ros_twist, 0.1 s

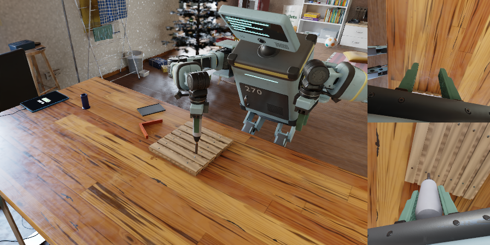R 579 -89 186, -1 1 -100, -88 -48 1, 37. L 432 279 267, -1 0 -100, 100 -4 -1, 41. Base. Camera 1400 457 818, -68 -51 -53, -60 80 1

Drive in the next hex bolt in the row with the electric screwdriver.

right_twist: {linear: {x: 0.024, y: 0.005, z: -0.028}, angular: {x: 0.00, y: 0.00, z: 0.00}}
right_gripper: {position: 0.027}
left_twist: {linear: {x: 0.000, y: 0.000, z: 0.000}, angular: {x: 0.00, y: 0.00, z: 0.00}}
left_gripper: {position: 0.041}
cmd_vel: {linear: {x: 0.000, y: 0.000}, angular: {z: 0.00}}
